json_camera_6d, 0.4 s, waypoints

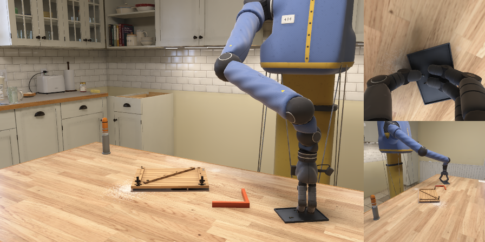R 418 304 1130, 1 98 19, -22 18 -96, 12, tips 0 -18 159, 15 17 160, -15 16 160. Base. Camera 523, 0 -98 -19
{"arm": {"position": [0.418, 0.304, 1.130], "rotation": [0.974, 0.036, -0.222, -0.224, 0.183, -0.957], "gripper": 0.012, "thumb": [0.000, -0.018, 0.159], "index": [0.015, 0.017, 0.160], "middle": [-0.015, 0.016, 0.160]}, "base": [0.000, 0.000, 0.000]}

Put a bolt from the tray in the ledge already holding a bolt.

{"arm": {"position": [0.418, 0.306, 1.131], "rotation": [0.974, 0.036, -0.222, -0.225, 0.183, -0.957], "gripper": 0.011, "thumb": [0.000, -0.018, 0.159], "index": [0.015, 0.017, 0.160], "middle": [-0.015, 0.016, 0.160]}, "base": [0.000, 0.000, 0.000]}
